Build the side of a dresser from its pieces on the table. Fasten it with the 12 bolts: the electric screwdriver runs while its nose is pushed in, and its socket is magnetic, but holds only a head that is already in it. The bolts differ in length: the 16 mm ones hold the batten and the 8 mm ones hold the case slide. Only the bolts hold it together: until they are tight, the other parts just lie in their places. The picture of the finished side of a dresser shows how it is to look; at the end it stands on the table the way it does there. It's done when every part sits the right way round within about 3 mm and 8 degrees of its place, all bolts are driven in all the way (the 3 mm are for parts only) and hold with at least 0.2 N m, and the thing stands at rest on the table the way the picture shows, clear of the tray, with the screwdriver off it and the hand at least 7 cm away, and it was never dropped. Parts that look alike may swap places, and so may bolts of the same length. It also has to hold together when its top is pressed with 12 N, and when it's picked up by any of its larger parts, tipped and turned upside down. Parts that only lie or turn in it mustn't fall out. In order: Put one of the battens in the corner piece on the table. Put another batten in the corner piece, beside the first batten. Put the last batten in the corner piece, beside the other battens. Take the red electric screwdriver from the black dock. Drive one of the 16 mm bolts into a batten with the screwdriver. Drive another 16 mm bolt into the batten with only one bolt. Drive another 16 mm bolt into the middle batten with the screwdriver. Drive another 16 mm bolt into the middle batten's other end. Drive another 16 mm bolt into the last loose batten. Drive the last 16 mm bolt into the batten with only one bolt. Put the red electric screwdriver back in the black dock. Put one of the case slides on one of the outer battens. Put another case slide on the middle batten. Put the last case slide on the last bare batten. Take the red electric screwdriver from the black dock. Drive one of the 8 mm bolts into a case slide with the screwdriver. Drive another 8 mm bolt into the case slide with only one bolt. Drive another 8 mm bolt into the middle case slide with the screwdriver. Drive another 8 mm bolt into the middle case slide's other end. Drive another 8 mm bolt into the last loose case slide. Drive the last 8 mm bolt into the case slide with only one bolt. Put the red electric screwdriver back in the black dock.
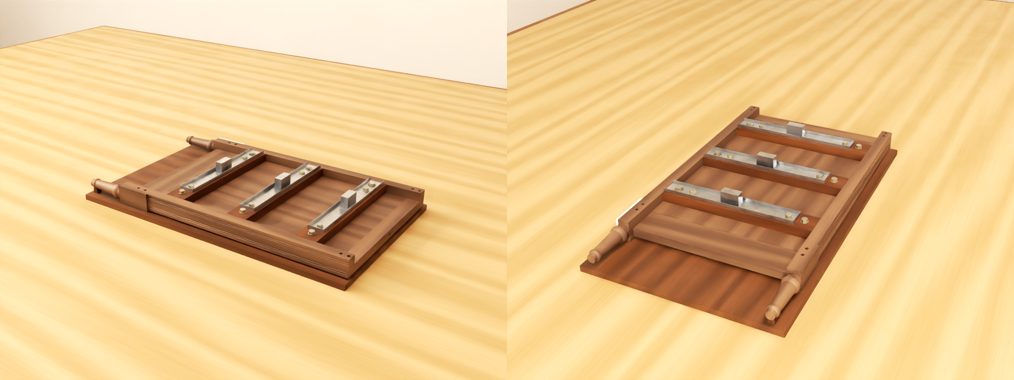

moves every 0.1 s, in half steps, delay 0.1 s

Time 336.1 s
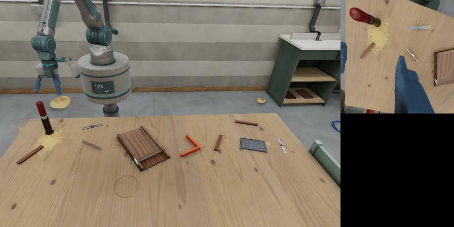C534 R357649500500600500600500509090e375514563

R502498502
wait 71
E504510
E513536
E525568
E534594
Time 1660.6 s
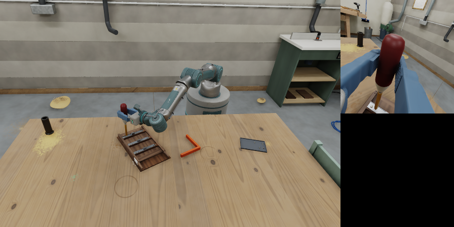C534 R438677509422514561562500579032e534642549

hold
R501498502
R501498502
R502500503
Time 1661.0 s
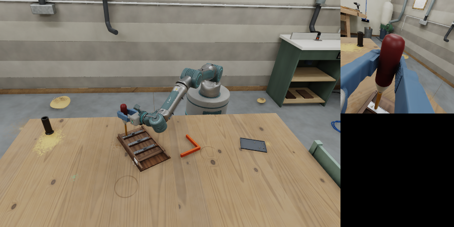C534 R438677509422514561562500579032e534642549

hold
R502498503498500501500
R502498503
hold
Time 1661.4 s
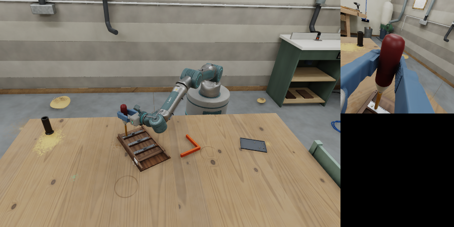C534 R438678509422514561562500579032e534643549

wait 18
R502498503
R502502503
R502504503
hold
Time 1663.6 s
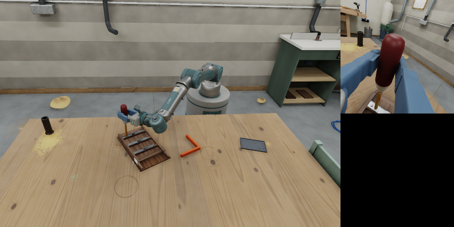C534 R438678509422514561562500579032e534643549

R501504502
hold
R502504503
R502504503
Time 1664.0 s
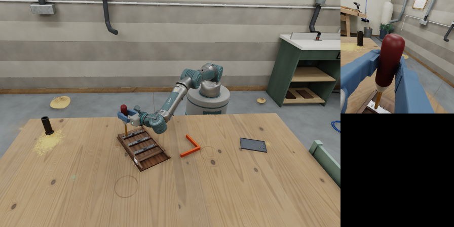C534 R438678509422514561562500579032e534644549

hold
R501504502
hold
R501504502
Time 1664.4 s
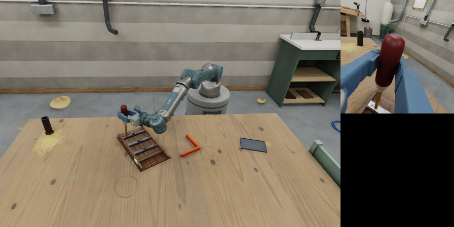C534 R438679509422514561562500579032e534644549

hold
R502506503
hold
hold
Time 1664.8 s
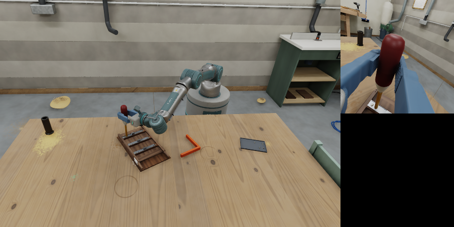C534 R438679509422514561562500579032e534644549

hold
hold
hold
R501504502
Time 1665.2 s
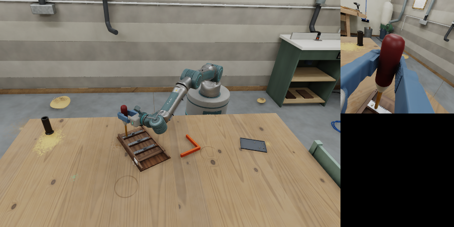C534 R438679509422514561562500579032e534644549

hold
hold
R502504503
hold
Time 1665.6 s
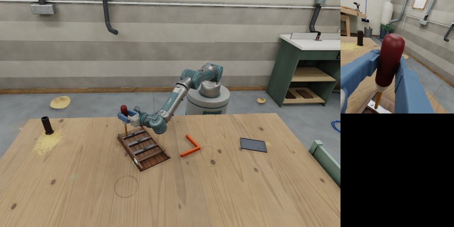C534 R438679509422514561562500579032e534644549

hold
R501504502
hold
hold
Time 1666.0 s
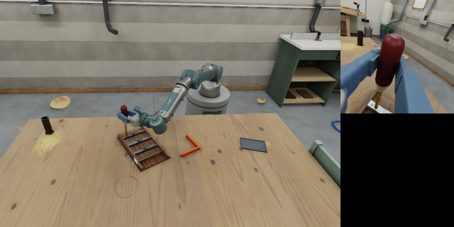C534 R438679509422514561562500579032e534644549

R502504503
hold
R501504504
hold
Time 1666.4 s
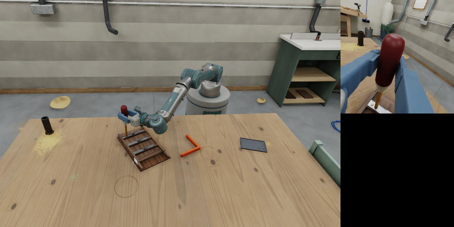C534 R438679509422514561562500579032e534643549

hold
hold
hold
R501506502
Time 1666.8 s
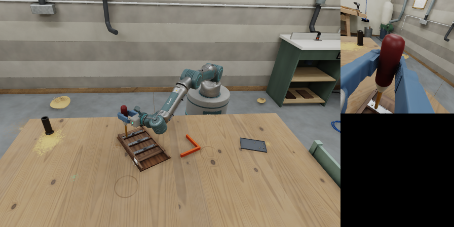C534 R438680509422514561562500579032e534644549

hold
hold
hold
hold
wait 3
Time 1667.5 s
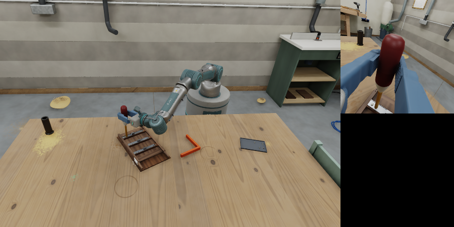C534 R438680509422514561562500579032e534644549

hold
hold
R502502503
R501498504
hold
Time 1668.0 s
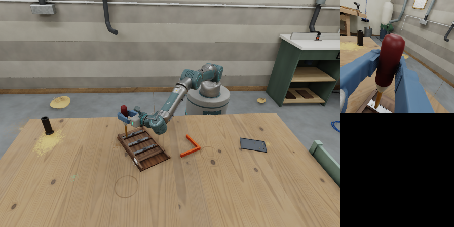C534 R438680509422514561562500579032e534644549

R499498506497500500500
R495498509495500497500
R491500512492500493500
R487502516491500489500
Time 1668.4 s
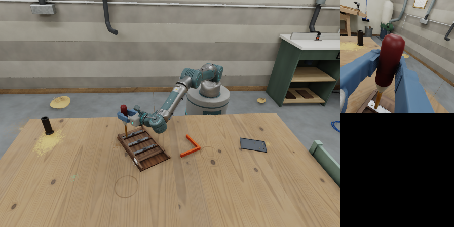C534 R437679510422517561562500579032e533641550

R485502517491500489500
R484504518490500487500
R484506518490500487500
R482506519489500486500
